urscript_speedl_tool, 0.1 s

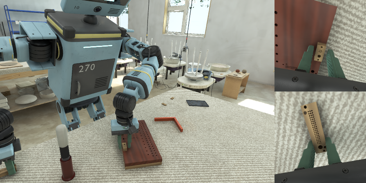R -462 526 487, 0 100 0, -58 0 82, 24. L -39 493 600, 0 100 1, -98 0 -21, 29. Base. Camera 1303, 1 37 93, 100 -4 0

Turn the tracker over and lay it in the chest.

speedl(in_tool([-0.051, 0.001, -0.114, -0.02, -0.16, -0.29]), a=5) # right
rq_move(255) # right
speedl(in_tool([-0.001, 0.001, -0.013, 0.00, 0.00, 0.00]), a=5) # left
rq_move(187) # left
set_base([0.000, 0.000, 0.00])
